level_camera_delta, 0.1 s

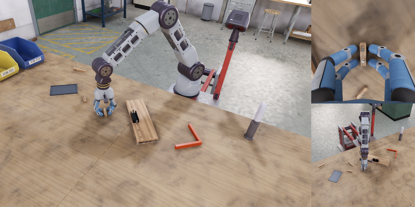R -195 748 912, 0 100 0, -94 1 -33, 24, tips 18 -20 146, 18 20 146, -18 20 146, -18 -20 146. Base. Camera 764, 5 59 80, 100 -9 0

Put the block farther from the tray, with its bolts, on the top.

R500502500500500500499t500501500i500499500m500498500r500502500 B500500500
